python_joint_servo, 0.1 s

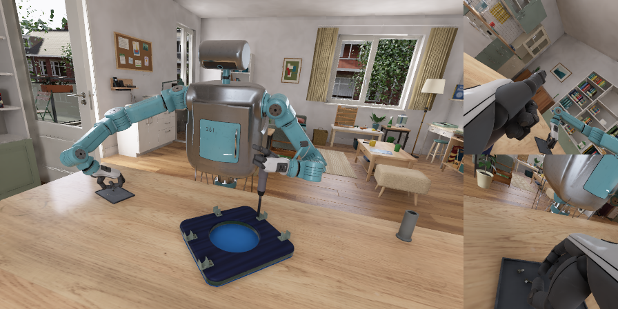R joints 68 49 -78 62 104 -103 -118, 401 -384 19, -21 -15 -96, -69 72 4, 0, tips 18 36 107, 19 58 108, 7 43 74. L joints -5 39 12 117 130 -65 14, 354 198 255, -34 -94 7, -94 34 -4, 0, tips 65 -95 80, 22 -33 64, 5 -30 62. Torso joints 269. Base. Camera 1108 356 497, -91 -27 -30, -31 95 7
right.servo_j([1.182, 0.858, -1.358, 1.085, 1.811, -1.789, -2.054])
right.gripper.move(0.000)
right.move_thumb(0.018, 0.036, 0.107)
right.move_index(0.019, 0.058, 0.108)
right.move_middle(0.007, 0.043, 0.074)
left.servo_j([-0.086, 0.674, 0.215, 2.038, 2.263, -1.136, 0.251])
left.gripper.move(0.000)
left.move_thumb(0.065, -0.095, 0.080)
left.move_index(0.022, -0.033, 0.064)
left.move_middle(0.005, -0.030, 0.062)
torso.move(0.269)
base.move(0.000, 0.000, 0.000)

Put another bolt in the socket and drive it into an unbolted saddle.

right.servo_j([1.182, 0.859, -1.358, 1.086, 1.811, -1.789, -2.054])
right.gripper.move(0.001)
left.servo_j([-0.087, 0.675, 0.215, 2.041, 2.262, -1.134, 0.252])
left.move_thumb(0.063, -0.096, 0.080)
left.move_index(0.022, -0.036, 0.061)
left.move_middle(0.005, -0.034, 0.058)
